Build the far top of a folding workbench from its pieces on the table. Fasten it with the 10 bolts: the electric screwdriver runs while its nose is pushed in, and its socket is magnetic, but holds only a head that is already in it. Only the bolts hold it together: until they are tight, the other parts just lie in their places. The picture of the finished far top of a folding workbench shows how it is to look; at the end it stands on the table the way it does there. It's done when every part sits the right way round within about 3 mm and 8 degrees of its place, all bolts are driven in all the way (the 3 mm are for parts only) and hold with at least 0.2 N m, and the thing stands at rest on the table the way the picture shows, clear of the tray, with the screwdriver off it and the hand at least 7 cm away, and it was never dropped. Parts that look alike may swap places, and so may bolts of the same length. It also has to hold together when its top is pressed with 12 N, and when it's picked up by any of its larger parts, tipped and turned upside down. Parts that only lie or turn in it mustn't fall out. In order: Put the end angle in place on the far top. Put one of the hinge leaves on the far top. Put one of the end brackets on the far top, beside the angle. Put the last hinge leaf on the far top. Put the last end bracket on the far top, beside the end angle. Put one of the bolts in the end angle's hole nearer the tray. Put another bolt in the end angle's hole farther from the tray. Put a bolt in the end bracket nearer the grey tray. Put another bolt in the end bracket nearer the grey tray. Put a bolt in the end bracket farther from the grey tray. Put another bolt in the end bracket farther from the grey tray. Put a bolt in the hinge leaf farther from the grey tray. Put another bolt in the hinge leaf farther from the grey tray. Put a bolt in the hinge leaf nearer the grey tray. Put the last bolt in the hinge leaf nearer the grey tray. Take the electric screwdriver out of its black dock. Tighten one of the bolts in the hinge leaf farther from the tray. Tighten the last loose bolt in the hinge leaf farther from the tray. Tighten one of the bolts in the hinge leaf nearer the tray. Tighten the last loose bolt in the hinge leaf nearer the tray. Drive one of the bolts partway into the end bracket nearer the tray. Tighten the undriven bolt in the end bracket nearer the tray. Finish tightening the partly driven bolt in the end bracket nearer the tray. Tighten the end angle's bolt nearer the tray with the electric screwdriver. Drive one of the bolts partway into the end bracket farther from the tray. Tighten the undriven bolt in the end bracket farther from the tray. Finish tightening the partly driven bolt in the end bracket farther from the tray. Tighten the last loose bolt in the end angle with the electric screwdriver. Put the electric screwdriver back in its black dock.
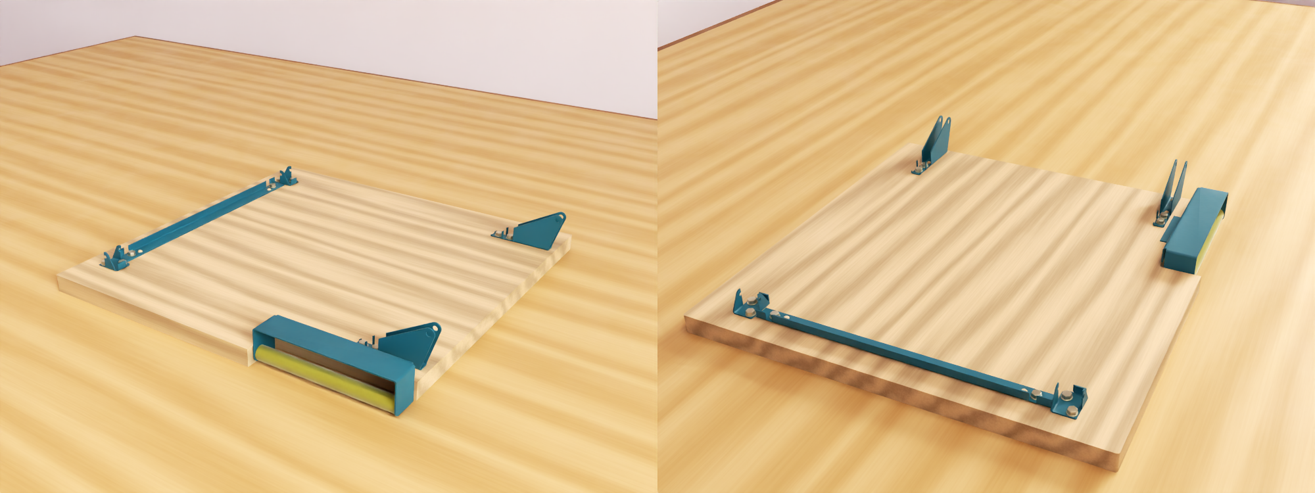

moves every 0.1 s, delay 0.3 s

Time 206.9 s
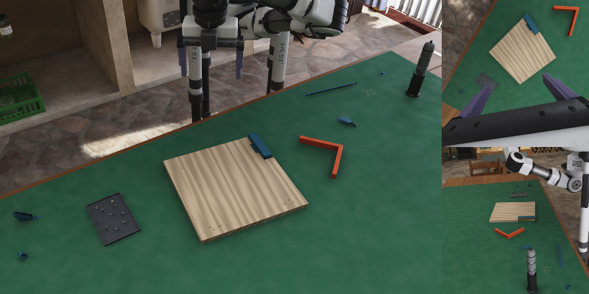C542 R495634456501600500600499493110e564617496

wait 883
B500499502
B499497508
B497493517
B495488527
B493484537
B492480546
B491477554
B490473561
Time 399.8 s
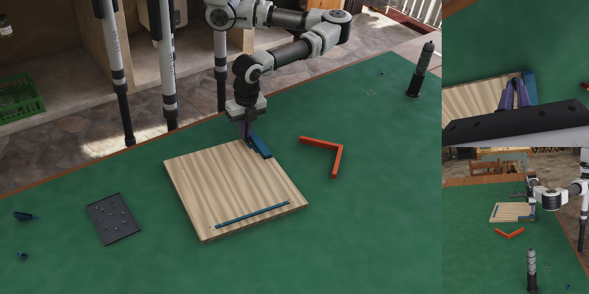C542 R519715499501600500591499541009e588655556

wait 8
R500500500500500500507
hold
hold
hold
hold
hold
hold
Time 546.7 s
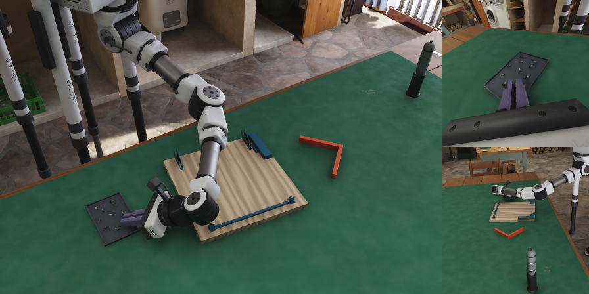C542 R439720422414547521524499597006e490686499

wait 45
R500498500
R502494500
R505486500
R510478500
R515471499501499499500
R518468499503498498500
R519471499508495496500
R518478500512492494500e507477501
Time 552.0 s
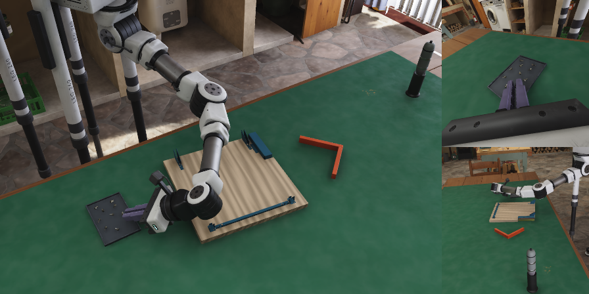C542 R442714422414547521523499597006e492683500

R516488500517488491500
R514496499521485489500
R511500499523482488500
R511501499523481488500
R511502499523480488500
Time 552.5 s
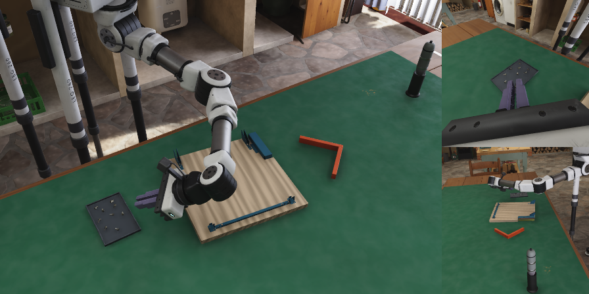C542 R451703421417553519509478597006e495673500

R511502499523480488500
R511502499522479489500
R511501499521478489500
R511501499521477489500
R511501499521477489500e503478503
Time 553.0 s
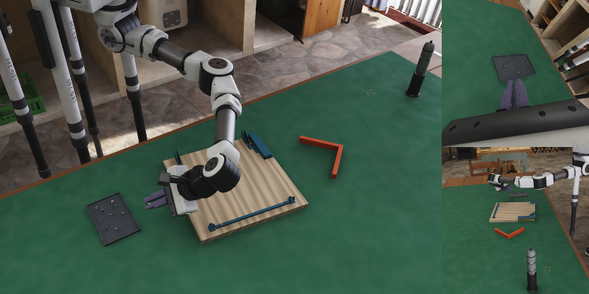C542 R456703421424563515469444577006e498665502

R512501499520476490500
R512501499520476490500
R511502499519475490500
R510501499519475490500
R511500499518474491500
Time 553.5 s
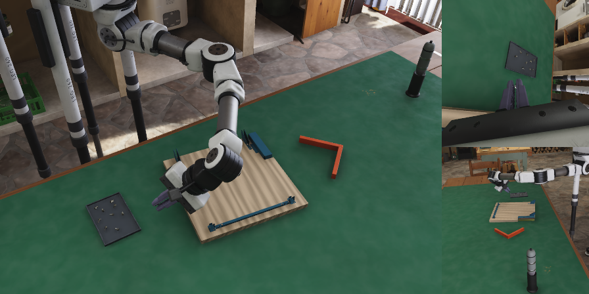C542 R462704420431572510434432533006e499655504

R511500499517474491500
R512501499516473492500
R512501499516473492500
R512501498515472492500
R510501498515472492500e495479501
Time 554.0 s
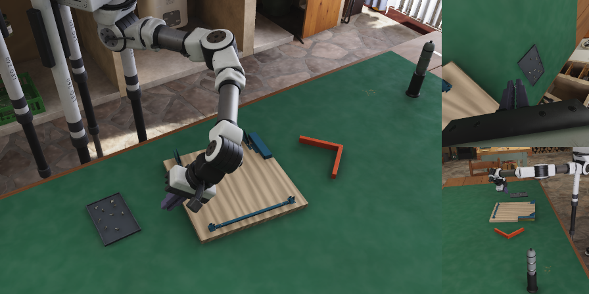C542 R467705420441580506421443479006e500646506

R511501499514471493500
R511500499513471493500
R512500499512470494500
R512501499512470494500
R512501499511470494500
